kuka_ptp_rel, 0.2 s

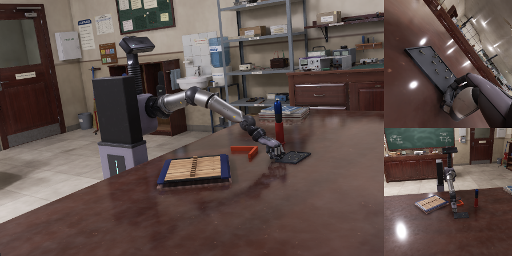R joints 39 115 70 53 -37 -15 17, 17 -816 1, 0 -15 -99, -4 -99 15, 0, tips 15 36 90, 16 48 92, 5 38 53, -9 36 47. Torso joints 605. Base. Camera -1496 -1585 526, 77 61 -20, 60 -79 -11

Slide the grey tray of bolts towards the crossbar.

PTP_REL {A1 0.22, A2 0.72, A3 -0.33, A4 0.95, A5 0.00, A6 0.43, A7 -0.22}
